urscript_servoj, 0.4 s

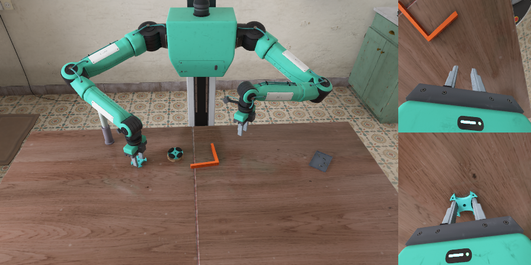R joints 68 56 -94 108 -109 73 -10, 514 -296 14, 0 0 -100, -91 42 0, 36. L joints 57 47 -66 127 71 -101 127, 441 188 137, 0 0 -100, -81 59 0, 32. Torso joints 631. Base. Camera 1443 -4 989, -76 -1 -65, 0 100 0
servoj([1.1881, 0.9813, -1.6402, 1.8768, -1.9040, 1.2688, -0.1801]) # right
rq_move(171) # right
servoj([0.9867, 0.8237, -1.1560, 2.2121, 1.2362, -1.7641, 2.2164]) # left
rq_move(180) # left
set_torso([0.631])
set_base([0.000, 0.000, 0.0000])

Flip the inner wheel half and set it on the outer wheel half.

servoj([1.2205, 1.0541, -1.5715, 1.9279, -1.7735, 1.2578, -0.2484]) # right
rq_move(208) # right
servoj([0.9751, 0.8814, -1.0595, 2.2204, 1.3505, -1.6276, 2.0106]) # left
rq_move(52) # left
set_base([0.000, 0.000, -0.0001])
